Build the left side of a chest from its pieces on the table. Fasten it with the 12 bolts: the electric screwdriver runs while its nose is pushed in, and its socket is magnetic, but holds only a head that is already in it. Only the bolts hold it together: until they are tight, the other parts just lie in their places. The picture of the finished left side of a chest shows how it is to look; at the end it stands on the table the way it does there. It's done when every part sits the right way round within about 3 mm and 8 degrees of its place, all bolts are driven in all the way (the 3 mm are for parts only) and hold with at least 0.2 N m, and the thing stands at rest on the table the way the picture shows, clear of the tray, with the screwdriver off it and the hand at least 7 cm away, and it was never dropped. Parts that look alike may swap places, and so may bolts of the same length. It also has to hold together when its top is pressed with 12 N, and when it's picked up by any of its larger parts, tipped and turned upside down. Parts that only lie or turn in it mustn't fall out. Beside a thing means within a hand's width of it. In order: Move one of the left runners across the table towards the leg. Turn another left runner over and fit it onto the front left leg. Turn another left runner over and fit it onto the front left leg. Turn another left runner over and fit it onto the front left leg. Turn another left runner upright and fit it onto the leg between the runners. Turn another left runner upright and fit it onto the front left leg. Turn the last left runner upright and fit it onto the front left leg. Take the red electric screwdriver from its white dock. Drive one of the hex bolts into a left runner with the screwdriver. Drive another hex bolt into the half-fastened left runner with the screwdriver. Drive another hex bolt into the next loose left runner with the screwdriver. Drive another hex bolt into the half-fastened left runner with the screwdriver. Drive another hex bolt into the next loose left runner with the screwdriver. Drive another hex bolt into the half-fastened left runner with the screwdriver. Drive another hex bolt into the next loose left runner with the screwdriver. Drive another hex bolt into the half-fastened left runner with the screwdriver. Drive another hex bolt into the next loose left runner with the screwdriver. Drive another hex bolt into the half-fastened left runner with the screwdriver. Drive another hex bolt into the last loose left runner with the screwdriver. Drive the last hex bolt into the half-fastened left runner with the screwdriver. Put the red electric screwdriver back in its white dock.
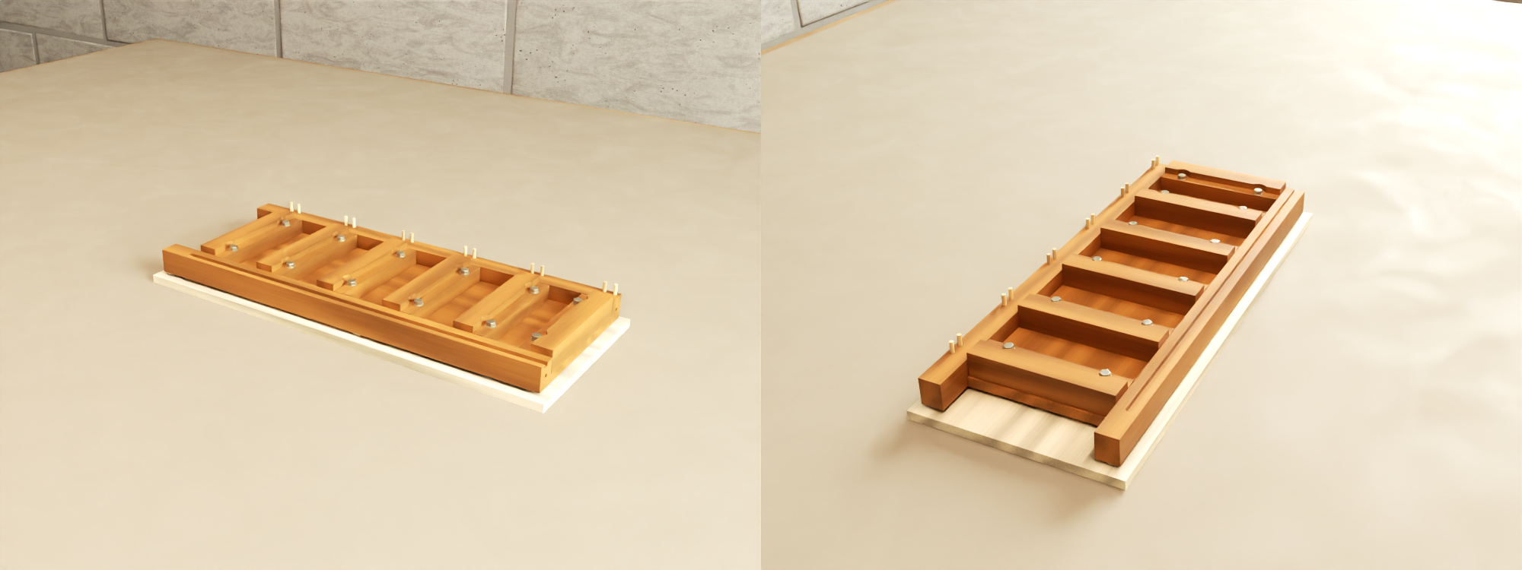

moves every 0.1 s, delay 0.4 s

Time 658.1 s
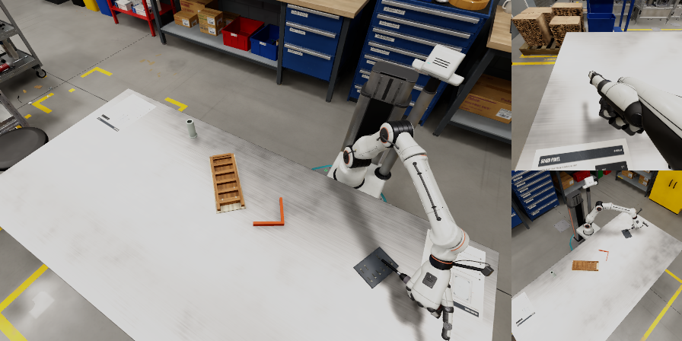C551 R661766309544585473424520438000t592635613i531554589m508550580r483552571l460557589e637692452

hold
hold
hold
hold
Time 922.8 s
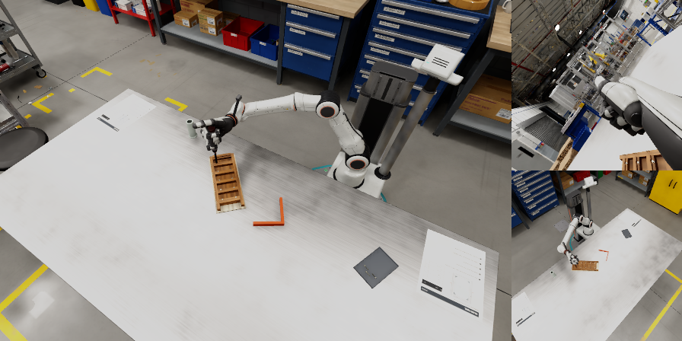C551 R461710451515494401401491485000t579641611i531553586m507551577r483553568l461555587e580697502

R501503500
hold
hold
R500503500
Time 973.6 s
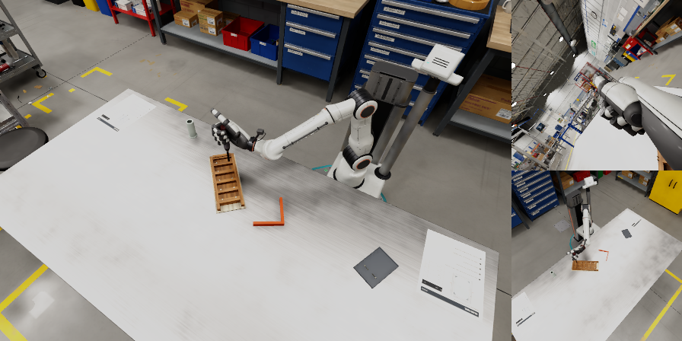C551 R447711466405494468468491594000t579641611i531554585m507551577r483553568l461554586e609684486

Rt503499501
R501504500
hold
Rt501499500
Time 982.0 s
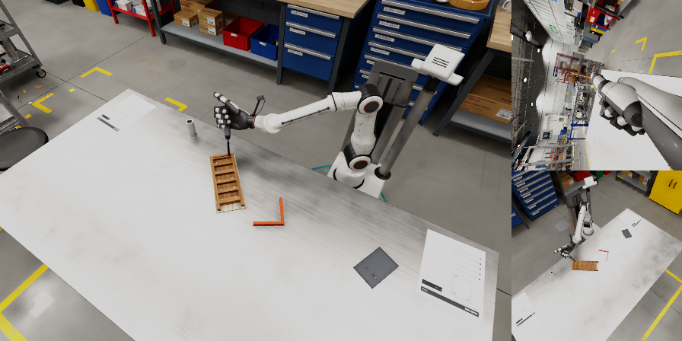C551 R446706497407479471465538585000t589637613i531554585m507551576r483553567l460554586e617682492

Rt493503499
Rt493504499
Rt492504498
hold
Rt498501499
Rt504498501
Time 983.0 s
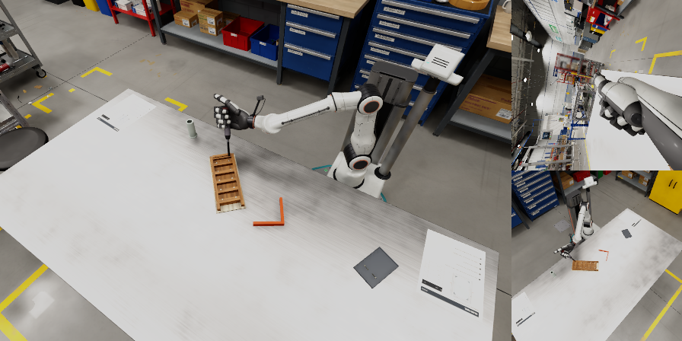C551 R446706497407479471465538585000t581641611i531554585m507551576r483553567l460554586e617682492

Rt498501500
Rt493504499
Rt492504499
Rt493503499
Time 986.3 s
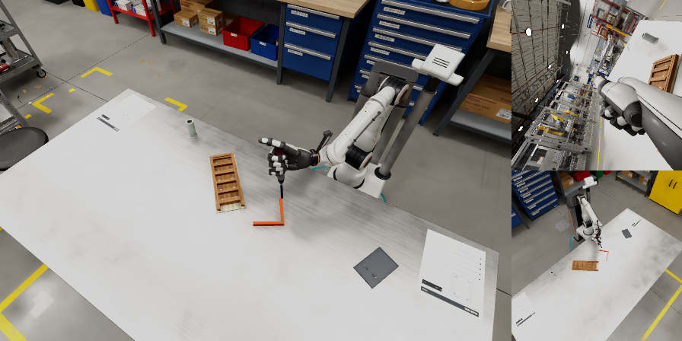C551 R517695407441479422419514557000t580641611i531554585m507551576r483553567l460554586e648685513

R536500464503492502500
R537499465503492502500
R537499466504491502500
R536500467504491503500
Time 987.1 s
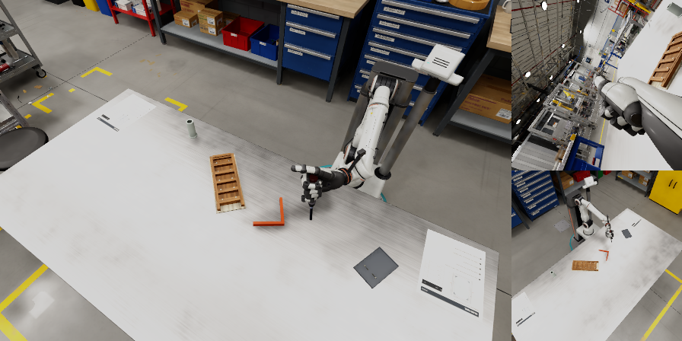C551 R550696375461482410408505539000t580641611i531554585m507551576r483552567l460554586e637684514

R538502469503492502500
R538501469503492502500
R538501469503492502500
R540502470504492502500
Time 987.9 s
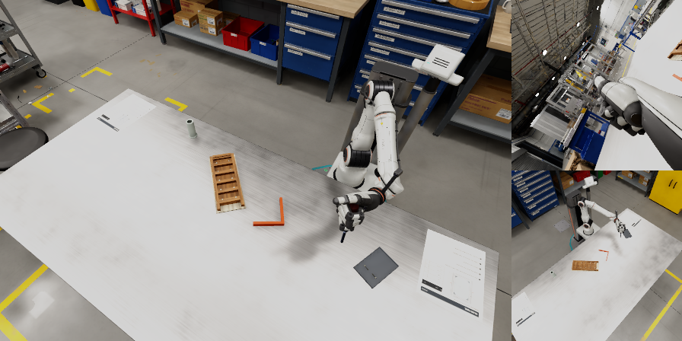C551 R583698347481486403402498520000t580641611i531554585m507551576r483553567l460554586e631682502

R524511483502495502500
R518514488502496501500
R514515491502496501500
R507514495
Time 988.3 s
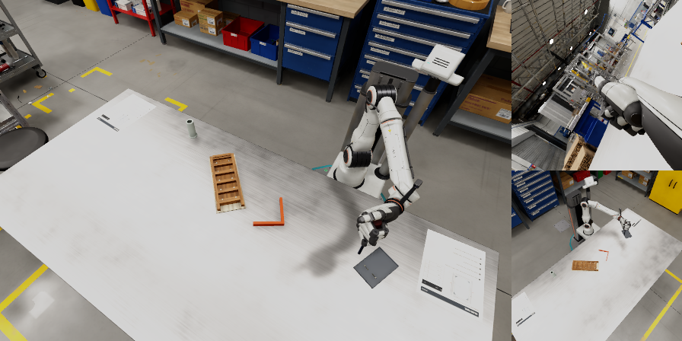C551 R601701335491490401401495510000t580641611i531554585m507551576r483553567l460554586e630681494

R503512498
R501508501501499500500
R500505501
R499502501502500501500
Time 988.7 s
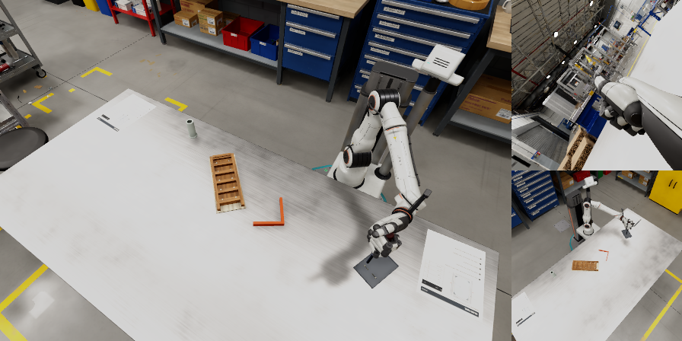C551 R610708328497492400400493503000t580641611i531554585m507551576r483553567l460554586e631682486

hold
hold
hold
hold
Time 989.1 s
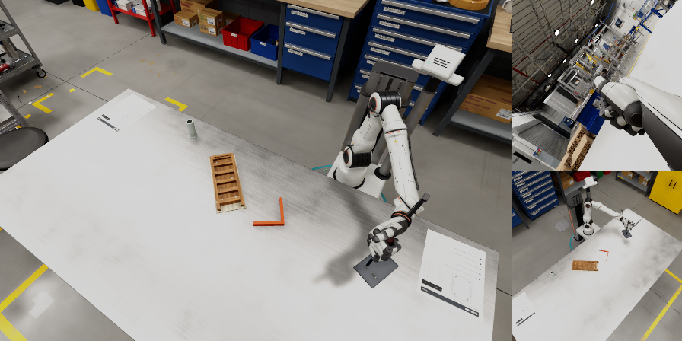C551 R611712327498492400400492502000t580641611i531554585m507551576r483553567l460554586e631682485

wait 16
R498501502
R498503502
R498503501
R499502500
R499501501
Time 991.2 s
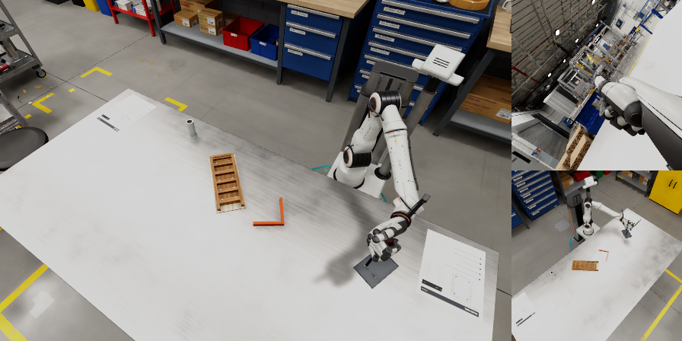C551 R611712328498493400400492503000t580641611i531554585m507551576r483553567l460554586e631682485

R499500501
R499500501
R500500501
R499499501
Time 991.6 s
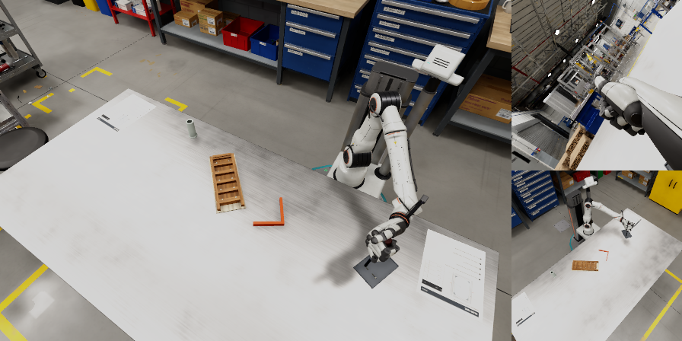C551 R611714328498493400400492503000t580641611i531554585m507551576r483553567l460554586e632682484

R499498501
hold
hold
hold
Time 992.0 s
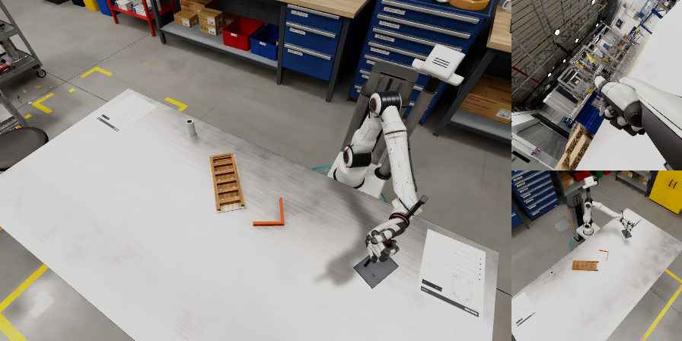C551 R611714328498493400400492502000t580641611i531554585m507551576r483553567l460554586e632682484

R500499501
hold
hold
hold
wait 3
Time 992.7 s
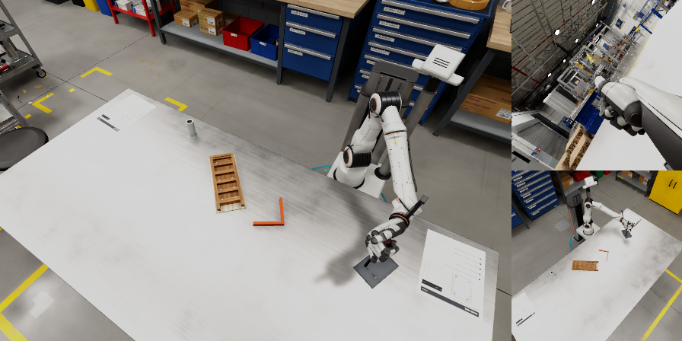C551 R611714328498493400400492503000t580641611i531554585m507551576r483553567l460554586e632682484

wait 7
R499499502
R499499501501499500500
R498499500501498500500
R497499499501498500500
R497499499501497500500
R497499499501497500500
R497499499501498500500
R497499500501499500500
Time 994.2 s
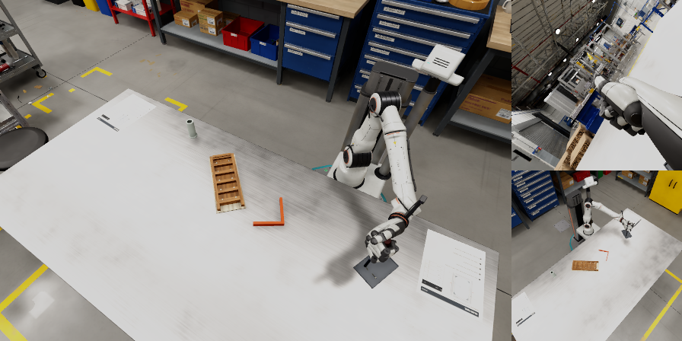C551 R610714327500493400400492501000t580641611i531554585m507551576r483553567l460554586e631682484

hold
R500498501
R500497501
R500495501
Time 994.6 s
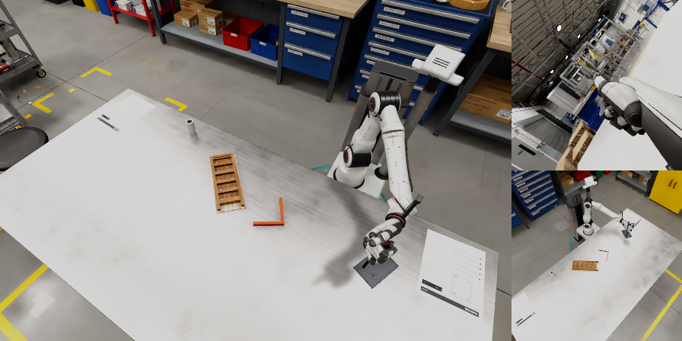C551 R609714326503493400400492497000t580641611i531554585m507551576r483553567l460554586e631682485

R500494501
R499493501
R499491501
R499490501
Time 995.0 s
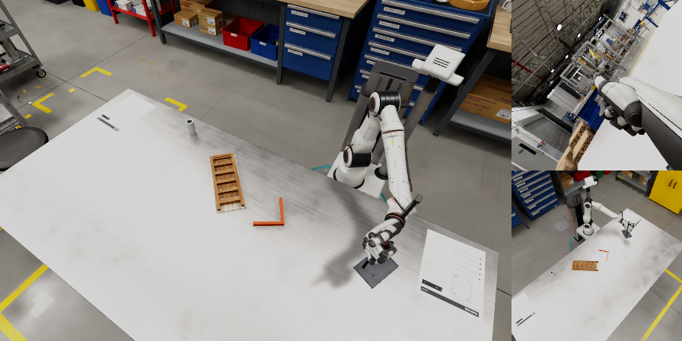C551 R609714326504493400400492497000t580641611i531554585m507551576r483553567l460554586e631682485

R499490501
R499493501
hold
hold
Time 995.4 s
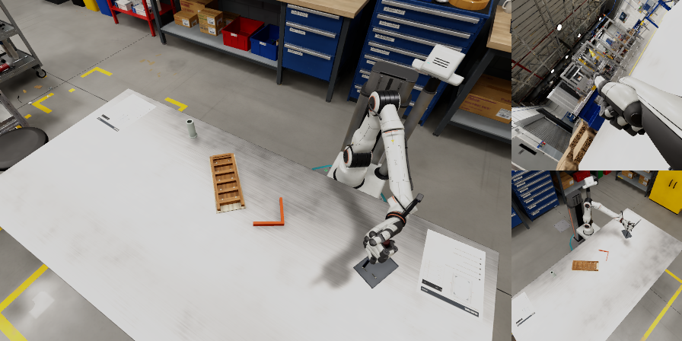C551 R609712326504493400400492497000t580641611i531554585m507551576r483553567l460554586e631682486

hold
hold
hold
hold
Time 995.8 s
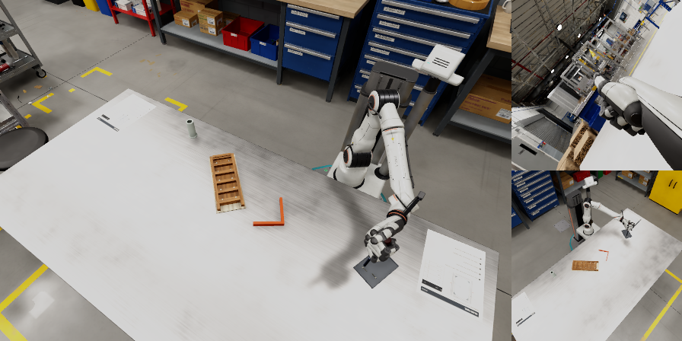C551 R609709326504493400400492497000t580641611i531554585m507551576r483553567l460554586e631682487

R500498502
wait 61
R499498501
R498495501499500498500
R497491502497500495500
R495489503495500491500
R494488505493500488500
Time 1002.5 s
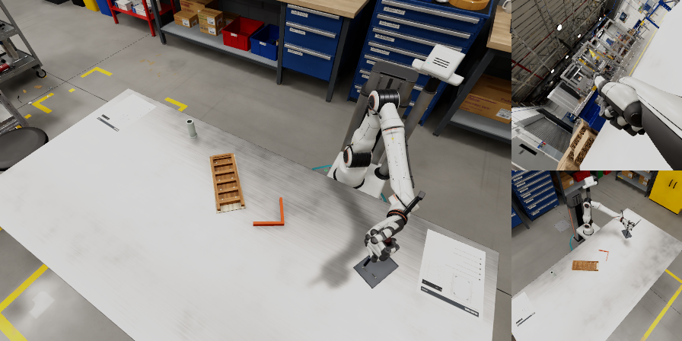C551 R609709326504493400400492497000t580641611i531554585m507551576r483553567l460554586e631682487

R493490505492500486500
R492492505491500485500
R492495505491500484500
R492496506492501484500
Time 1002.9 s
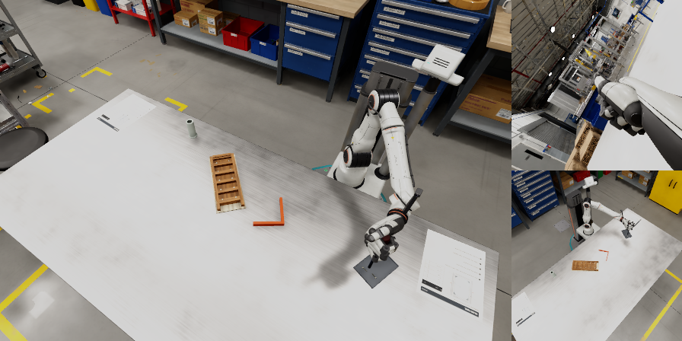C551 R608705327503485401400502497000t580641611i531554585m507551576r483553567l460554586e631681488

R492497505492501484500
R492498504492501484500
R491500505492501484500
R491501505492501484500
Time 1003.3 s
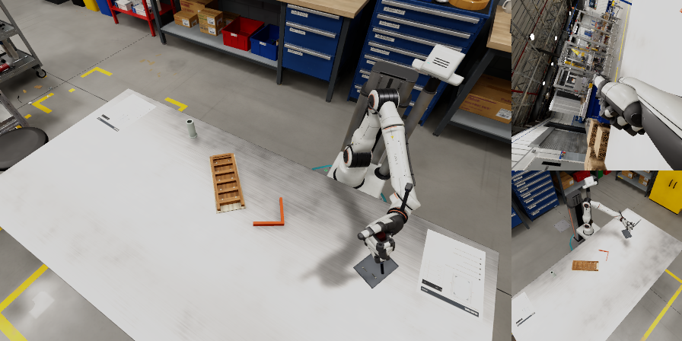C551 R604702329497470404403525495000t580641611i531554585m507551576r483553567l460554586e631681488

R491502505492501484500
R491502504492501484500
R492503503492501484500
R494503502492501484500
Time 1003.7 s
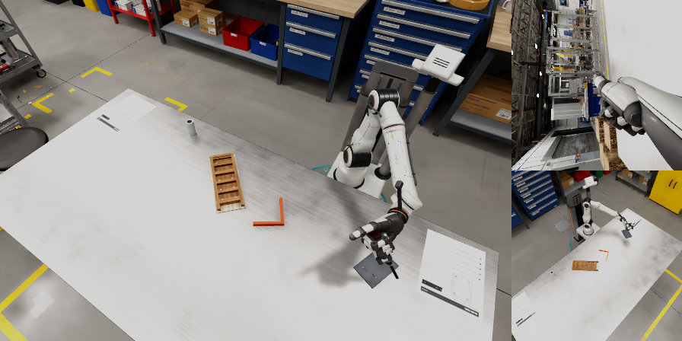C551 R600701332487459410412547491000t580641611i531554585m507551576r483553567l460554586e631681488

R496503499491501484500
R498503496491501484500
R501503491491500484500
R503502487491500483500
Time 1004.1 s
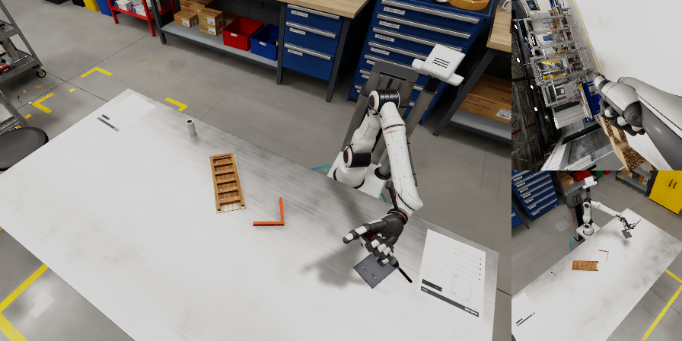C551 R595702334475451416425565484000t580641611i531554585m507551576r483553567l460554586e631682487

R505503485491500484500
R506503485491500484500
R505503487491500484500
R503504490491500484500
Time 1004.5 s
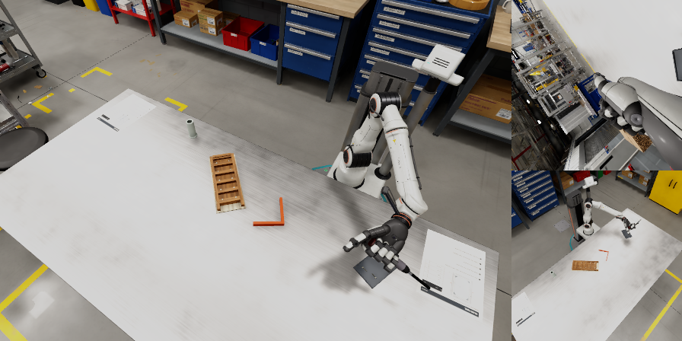C551 R594704331462446425442577474000t580641611i531554585m507551576r483553567l460554586e631682483

R502506493491500484500
R501506494491501484500
R500507496491501484500
R499507498491501483500
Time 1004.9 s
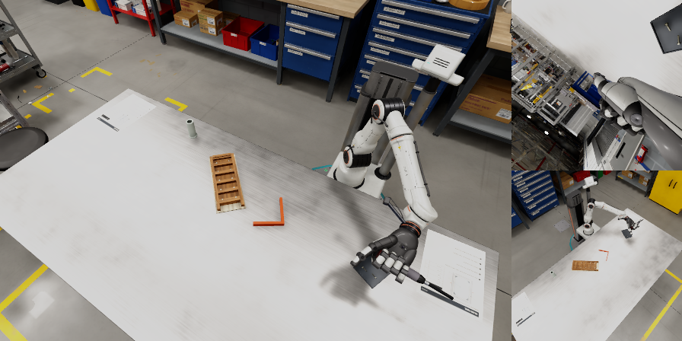C551 R595706325449445434461584462000t580641611i531554585m507551576r483553567l460554586e633683475

R498507499491502483500
R499507498491502484500
R500508498491502484500
R500509499491502483500
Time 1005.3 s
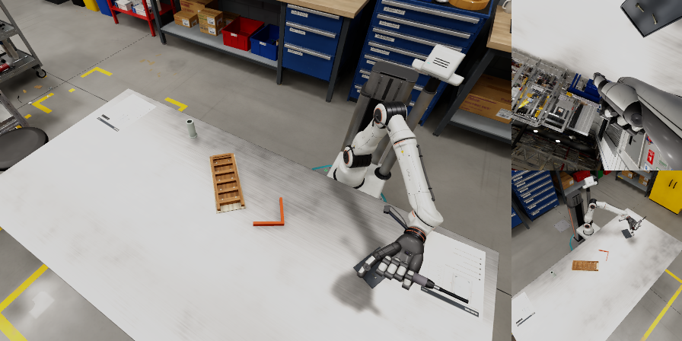C551 R595710323435450443480584449000t580641611i531554585m507551576r483553567l460554586e634684471

R501509498491502483500
R502509498490503484500
R502509497490503483500
R502509497491502483500
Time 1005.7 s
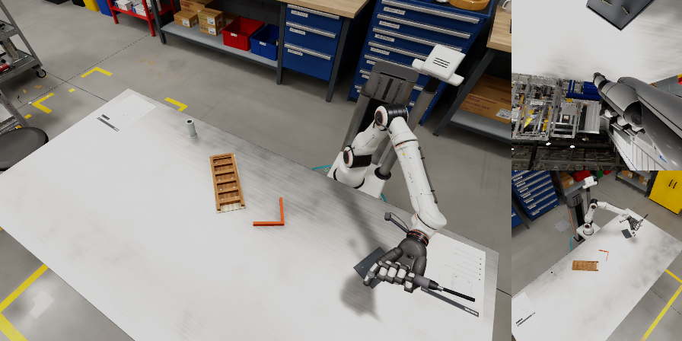C551 R594715322422459453497578437000t580641611i531554585m507551576r483553567l460554586e634685468

R503510497491503483500
R504510497490503484500
R505510497490503484500
R505509497491503484500
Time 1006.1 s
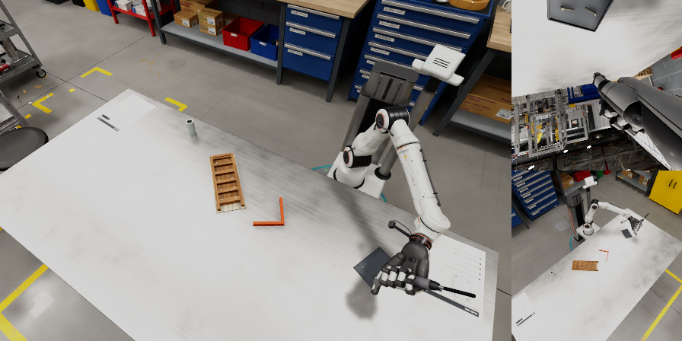C551 R594721321412472462512566426000t580641611i531554585m507551576r483553567l460554586e635686465

R503505499495502490500
hold
hold
hold
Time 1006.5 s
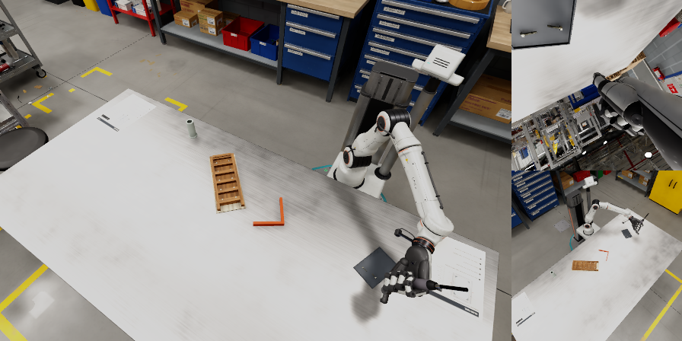C551 R596727320405489470521550416000t580641611i531554585m507551576r483553567l460554586e636687463

hold
R500500500497501495500
R503504498494502489500
R505508496491504485500
R506508495490504484500
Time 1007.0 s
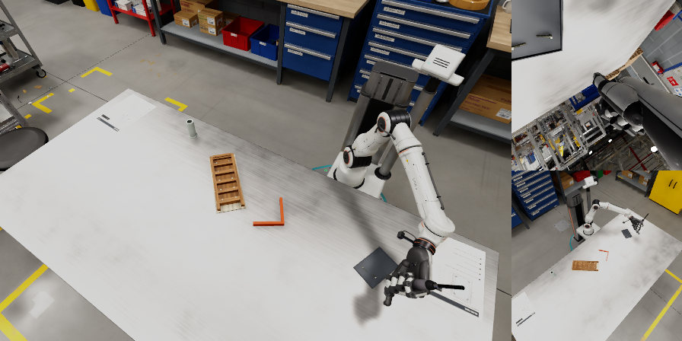C551 R596729320405492471522547415000t580641611i531554585m507551576r483553567l460554586e636687462

R507508495491504484500
R507508496491504484500
R508509496490504484500
R509510495490504484500
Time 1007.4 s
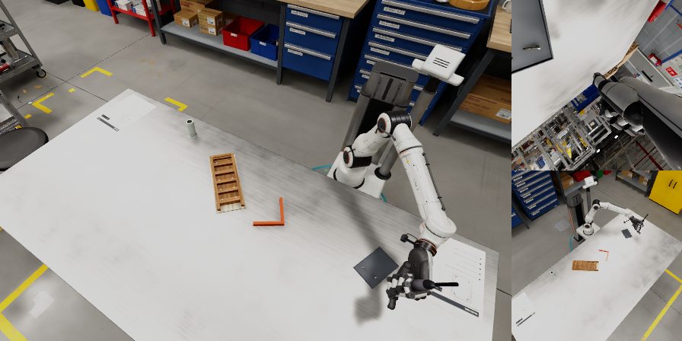C551 R598732319403502475525536410000t580641611i531554585m507551576r483552567l460554586e636688460

R510510494491504483500
R510509494491505484500
R510508495491505484500
R511509494491505484500
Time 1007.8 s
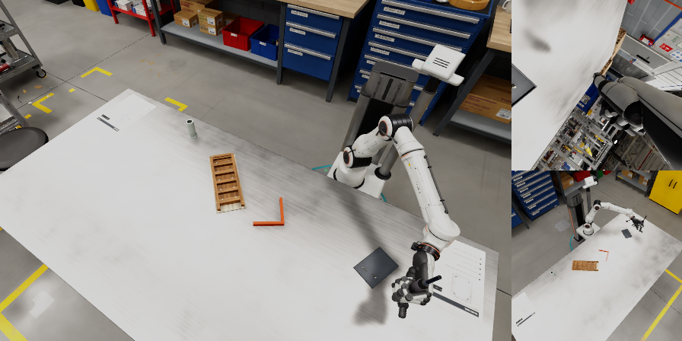C551 R602739316405524480524514404000t580641611i531554585m507551576r483552567l460554586e637689457

R511508493491505484500
R512508491491505485500
R514506488491504485500
R516506485491504485500
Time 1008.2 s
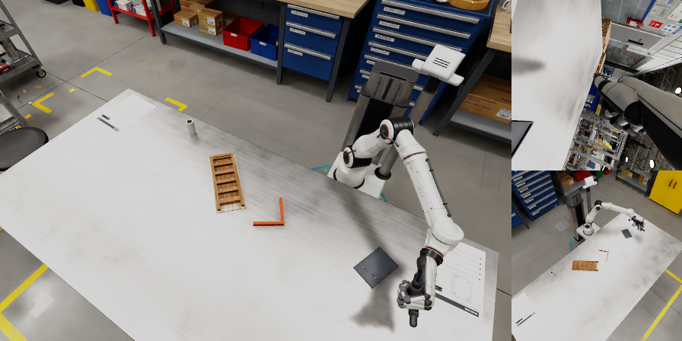C551 R606744313410541482518498402000t580641611i531554585m507551576r483552567l460554586e638690455

R518504483490505485500
R519503480490505485500
R518502480490504485500
R516503483490505485500
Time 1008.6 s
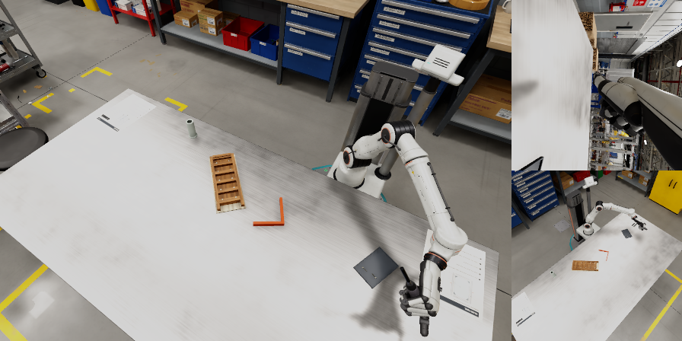C551 R612750308421558482508480402000t580641611i531554585m507551576r483552567l460554586e639692451

R514503487491505485500
R513503490491505485500
R511503492491506485500
R511504494492506485500
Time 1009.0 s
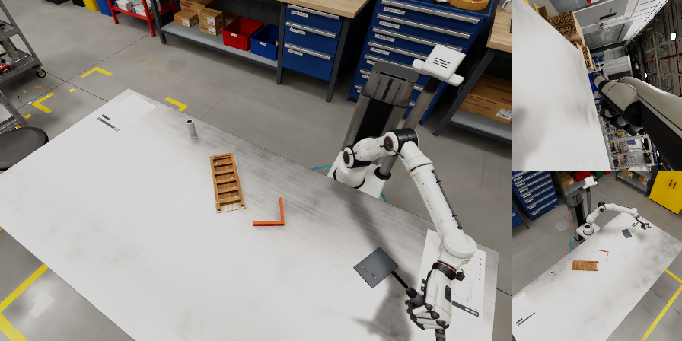C551 R622753299434572478494466406000t580641611i531554585m507551576r483552567l460554586e641697444

R510503495493506485500
R510503496493506485500
R508504497493507485500
R508504497494507485500
